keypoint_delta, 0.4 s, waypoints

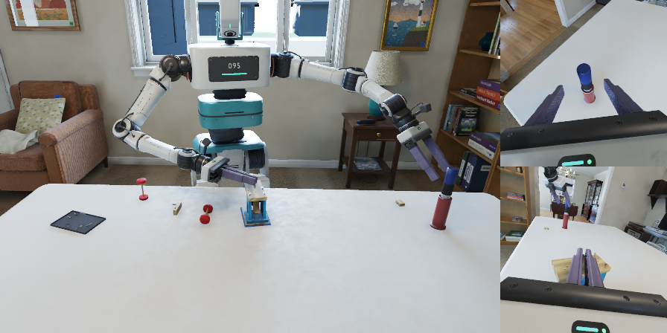R 10 510 1038, 92 15 -36, -36 -5 -93, 6. L 608 455 990, 49 71 -51, -73 1 -68, 89. Base. Camera 642, 0 40 91, 100 0 0

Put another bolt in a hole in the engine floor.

R500504500499500494503501505 L500500500 B500500500
